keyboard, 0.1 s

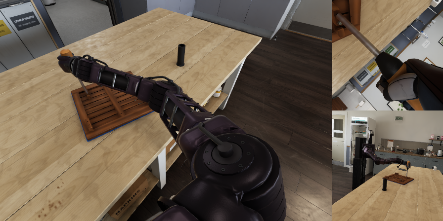R -368 361 573, -18 12 98, -96 21 -20, 0, tips 31 50 87, 17 31 69, 5 25 65, -7 21 62, -18 22 63. Base. Head -51 50. Camera 1300, 0 77 64, 100 0 0

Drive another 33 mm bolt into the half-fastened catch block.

> index -1 0 0
